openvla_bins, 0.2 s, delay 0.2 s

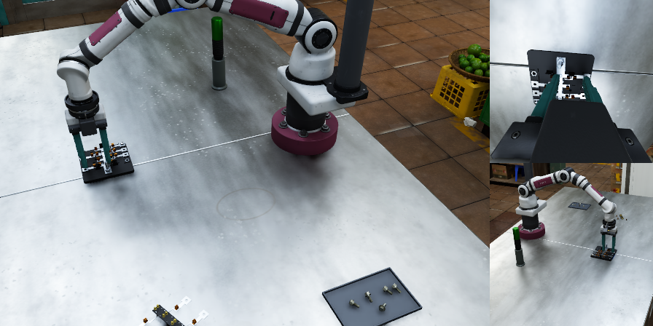R -350 -7 1111, -2 78 63, -93 21 -29, 42. Camera 728, 0 -77 -63

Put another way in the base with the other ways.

127 128 128 128 128 128 94
